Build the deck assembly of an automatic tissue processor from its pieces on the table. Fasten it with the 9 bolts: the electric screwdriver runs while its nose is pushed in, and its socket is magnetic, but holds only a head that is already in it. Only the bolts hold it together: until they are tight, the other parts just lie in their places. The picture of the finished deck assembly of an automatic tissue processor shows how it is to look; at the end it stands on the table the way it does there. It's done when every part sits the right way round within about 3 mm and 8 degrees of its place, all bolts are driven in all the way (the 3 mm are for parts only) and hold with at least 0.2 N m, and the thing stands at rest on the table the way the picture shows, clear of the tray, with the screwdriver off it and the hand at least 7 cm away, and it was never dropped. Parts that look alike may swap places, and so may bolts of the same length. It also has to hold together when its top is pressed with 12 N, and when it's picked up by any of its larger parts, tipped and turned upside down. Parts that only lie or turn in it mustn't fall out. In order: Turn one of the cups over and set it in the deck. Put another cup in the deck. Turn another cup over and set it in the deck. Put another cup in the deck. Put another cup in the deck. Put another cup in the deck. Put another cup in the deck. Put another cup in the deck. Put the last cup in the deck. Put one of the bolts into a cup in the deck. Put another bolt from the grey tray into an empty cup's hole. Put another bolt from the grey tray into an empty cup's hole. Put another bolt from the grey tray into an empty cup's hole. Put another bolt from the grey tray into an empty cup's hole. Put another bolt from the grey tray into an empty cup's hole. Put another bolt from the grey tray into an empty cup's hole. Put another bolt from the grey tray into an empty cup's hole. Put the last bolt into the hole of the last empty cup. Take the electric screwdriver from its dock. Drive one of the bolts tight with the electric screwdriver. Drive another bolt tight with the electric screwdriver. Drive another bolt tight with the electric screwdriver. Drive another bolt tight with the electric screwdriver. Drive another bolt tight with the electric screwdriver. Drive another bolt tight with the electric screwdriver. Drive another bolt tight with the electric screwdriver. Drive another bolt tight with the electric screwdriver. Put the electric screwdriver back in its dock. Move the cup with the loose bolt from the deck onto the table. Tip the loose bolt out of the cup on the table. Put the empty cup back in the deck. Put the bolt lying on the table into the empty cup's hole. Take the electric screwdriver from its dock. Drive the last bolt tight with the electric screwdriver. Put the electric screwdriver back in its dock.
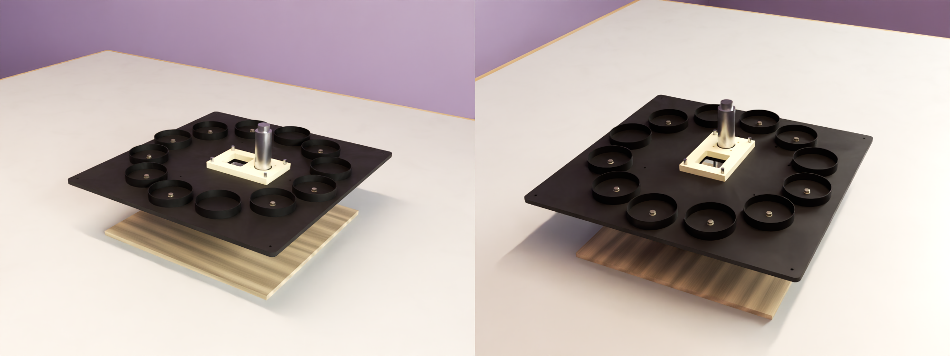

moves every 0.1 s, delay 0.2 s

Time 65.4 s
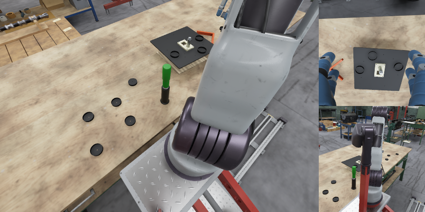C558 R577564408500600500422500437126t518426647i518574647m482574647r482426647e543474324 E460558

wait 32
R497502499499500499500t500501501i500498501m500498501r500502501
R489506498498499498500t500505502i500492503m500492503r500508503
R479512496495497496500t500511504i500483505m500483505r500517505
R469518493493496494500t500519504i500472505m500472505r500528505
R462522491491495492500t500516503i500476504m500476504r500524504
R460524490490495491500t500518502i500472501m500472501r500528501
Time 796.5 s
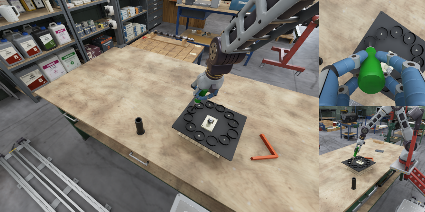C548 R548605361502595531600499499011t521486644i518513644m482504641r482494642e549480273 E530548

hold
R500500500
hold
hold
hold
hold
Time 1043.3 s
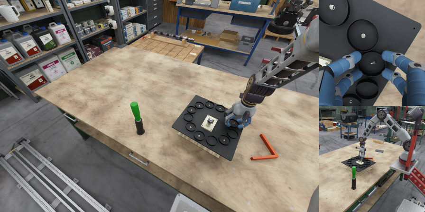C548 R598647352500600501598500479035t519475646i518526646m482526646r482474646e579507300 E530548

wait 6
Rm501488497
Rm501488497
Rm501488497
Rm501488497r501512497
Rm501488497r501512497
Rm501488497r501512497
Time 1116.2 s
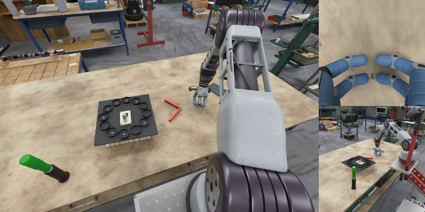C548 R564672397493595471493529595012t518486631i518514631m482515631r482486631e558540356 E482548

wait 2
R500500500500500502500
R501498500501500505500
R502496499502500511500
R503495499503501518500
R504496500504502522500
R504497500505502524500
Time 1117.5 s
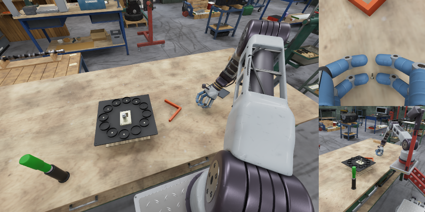C548 R565669398442579481485513598012t518486631i518514631m482514631r482486631e577546353 E482548

R506500499503505525500
R506500499502505525500
R506500499502505525500
R505501499501505522500
R504502499500504517500
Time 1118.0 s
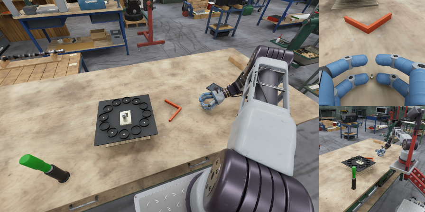C548 R568667398412547490490502599012t518486631i518514631m482514631r482486631e591564350 E482548

R501502500500503512500
hold
R500500500
hold
hold
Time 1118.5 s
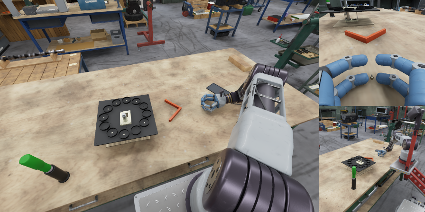C548 R569667398404526495495500600012t518486631i518514631m482514631r482486631e596580347 E482548

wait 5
R500501500500497501500
R501501500500493503500
R501502500
R500502499500498501500
R500501499
R500502500
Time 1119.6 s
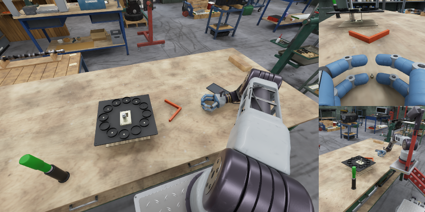C548 R569667397403524489489499599012t518486631i518514631m482514631r482486631e595585347 E482548

hold
R500502500
R500500500
hold
hold
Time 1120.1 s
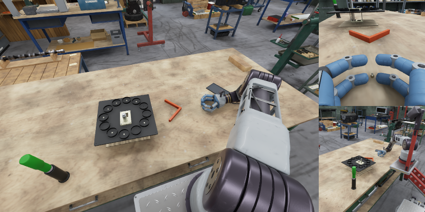C548 R569668397403523489489499599012t518486631i518514631m482514631r482486631e595586347 E482548

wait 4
Rm500499499
hold
Rt500501500i500499500m500498500r500502500
Rt500505500i500495500m500495500r500505500
hold
Rt500504500i500495500m500495500r500506500
Rt500504500i500495500m500495500r500506500
Ri500495500m500495500r500506499
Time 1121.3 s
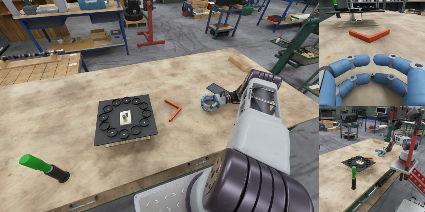C548 R569668397403523489489499599003t518491631i518510631m482510631r482490631e595586347 E482548

Rt500504500m500496500
Rt500500499i500498498m500497498r500504497
Rt500502497i500495496m500494495r500507495
Rt500503496i500492494m500491493r500510493
Rm500491494
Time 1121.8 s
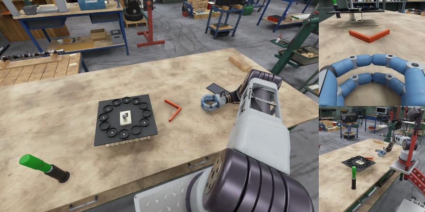C548 R569668397403523489489499599000t518493631i518506631m482508632r482492632e595586347 E482548

Rr500510494
Ri500495497r500509495
Rt500502499i500496498m500493496r500508495
Ri500497498m500494496r500507496
Rt500501499r500506496
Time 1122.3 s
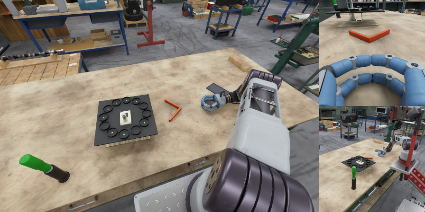C548 R569668397403523489489499599000t518493629i518505629m482508631r482492632e595586347 E482548

Rt500501500i500498499m500495497
Rr500505497
hold
Ri500498499
Rt500501499m500496497
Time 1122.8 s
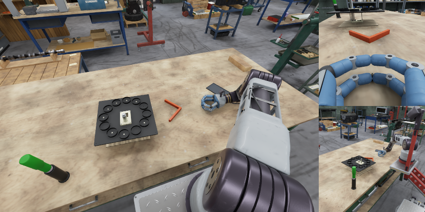C548 R569668397403523489489499599000t518492630i518505630m482508631r482492631e595586347 E482548

Rm500496498
hold
R499498500
R497492499500500499500
R491485499501499497500
R483479498501497494500
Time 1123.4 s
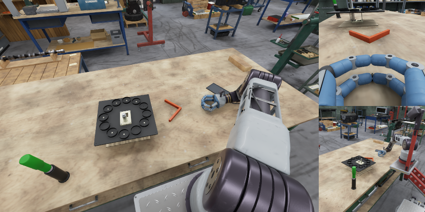C548 R569667397403523489489499599000t518492630i518505630m482508631r482492631e595586347 E482548

R475476496501496491500
R470472495502496489500
R467470494502495488500
R464469495502495486500i500499499
R460470495503495485500t500501500
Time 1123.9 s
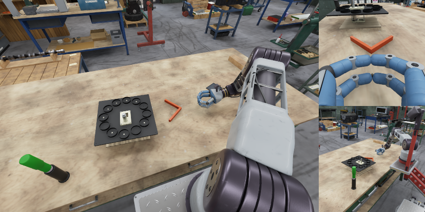C548 R559657396408535486484499599000t518492630i518505630m482509631r482492631e589562351 E482548

R457472493503494484500
R455478492504493483500i500498499
R454484491505493483500
R452489491505493483500
R451494489505493482500
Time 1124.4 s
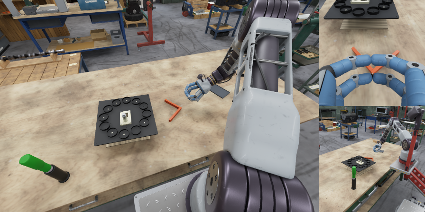C548 R538643392423560480474499597000t518492630i518506630m482509631r482492631e569530349 E482548

R450497488506493482500
R450500488507494482500
R449502488507494482500
R449504488507493483500
R450506488508493483500
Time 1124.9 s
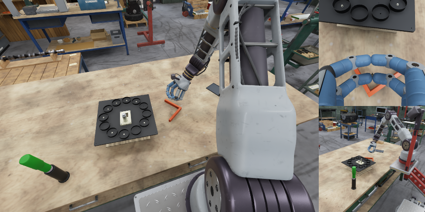C548 R512641386449584480462499593000t518492630i518506630m482509631r482493631e543512343 E482548

R450506488508493483500
R450506488509494483500
R451508488509494484500
R457508489508494486500
R467506492507495489500
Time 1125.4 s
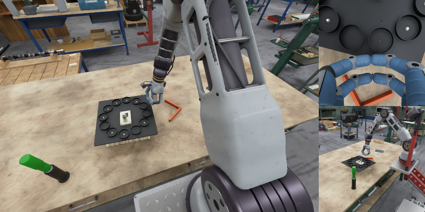C548 R486644379480597489451500587000t518492630i518506630m482508631r482493631e515506334 E482548

R479503495505497493500
R490501498
hold
hold
hold
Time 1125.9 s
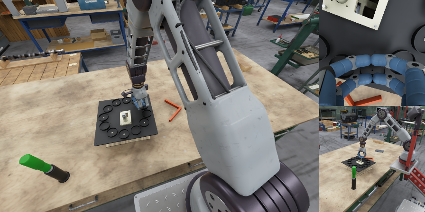C548 R472647375497600499444500583000t518492630i518506630m482508631r482493631e500507329 E482548

hold
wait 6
R501503500
R501506500499499502500
R501506500
R501504500499500501500
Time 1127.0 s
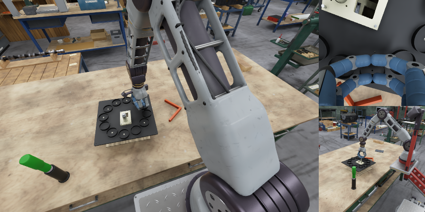C548 R472648376497600498444499583000t518492630i518506630m482508631r482493631e500507329 E482548

hold
hold
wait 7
R499501500
hold
R499501500
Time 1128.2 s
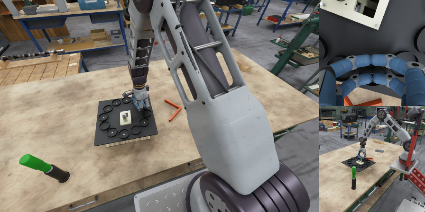C548 R472649375495600497444500583000t518492630i518506630m482508631r482493631e500509330 E482548

R500501500
hold
hold
hold
hold
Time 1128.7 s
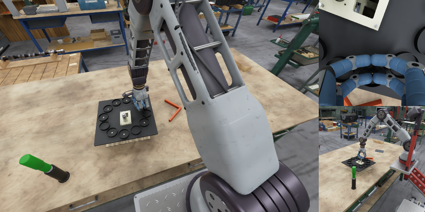C548 R472650375495600497444500583000t518492630i518506630m482508631r482493631e500509330 E482548

R500501500
R501501500
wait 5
R500501500
hold
hold
hold
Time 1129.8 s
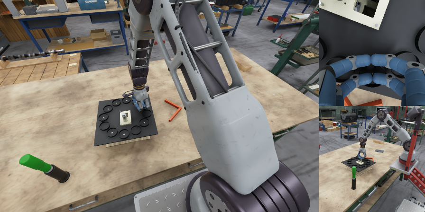C548 R472650375495600497444500583000t518492630i518506630m482508631r482493631e500509331 E482548

hold
hold
R500501501
hold
R500501500
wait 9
Ri500499499m500497498r500503498
Rt500499500i500502500m500499499r500500499
Rt500497500i500504500m500502499r500497499
Ri500505501r500496500
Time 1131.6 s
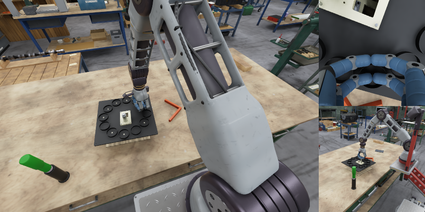C548 R472651376495600497444500583000t518492630i518506630m482509631r482493631e500510331 E482548

Rm500503500
Rr500498500
hold
R500498500
R500496500
R500494500
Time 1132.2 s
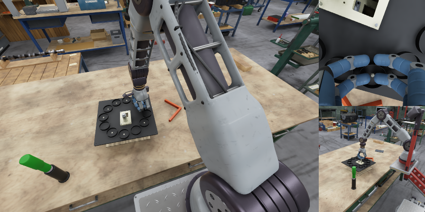C548 R472651376495600497444500583005t518489630i518511631m482511631r482489631e500510331 E482548

R500495500
hold
hold
hold
hold
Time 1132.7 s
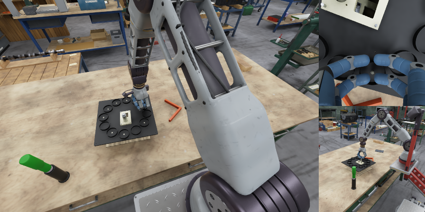C548 R472648376495600497444499583006t518489630i518511631m482511631r482489630e501508330 E482548

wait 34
R500494500
R500485500
R500478500
R500476500
R500482500
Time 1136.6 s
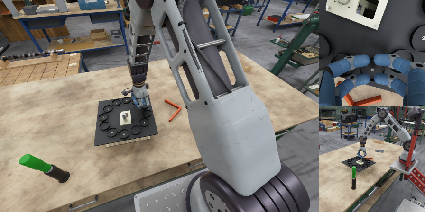C548 R472644376495600497444499583006t518489630i518511631m482511631r482489630e501506329 E482548

hold
R500499500
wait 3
Rt500496505i500504504m500504504r500496504
Rt500480515i500519514m500519514r500481514
Rt500459518i500543518m500542518r500457518
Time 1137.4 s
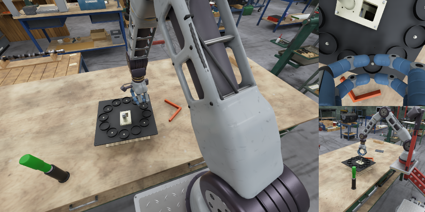C548 R472638375495600497444500583006t518489630i518511631m482511631r482489630e503502325 E482548

Rt500449512i500550513m500550513r500450513
Rt500457503i500544503m500544503r500456503
Rt500474497i500526497m500527497r500474497
hold
hold
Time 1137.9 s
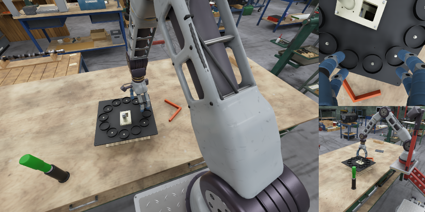C548 R472638375495600497444500583109t518437649i518562650m482562650r482438649e503502325 E482548

hold
Rr500499500 E502500
E517500
E546500
E581500
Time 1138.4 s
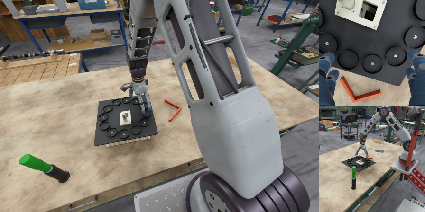C548 R472638375495600497444500583126t518426646i518573647m482574647r482426646e503502325 E482548

E611500
E627500
E626500
E609500
E577500
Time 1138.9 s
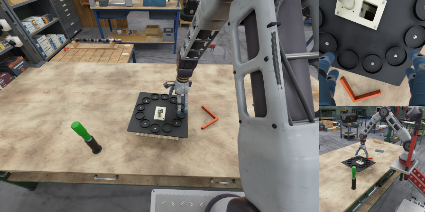C548 R524639376494600499476500597126t518426646i518573647m482574647r482426646e536503318 E506548

hold
hold
hold
hold
hold
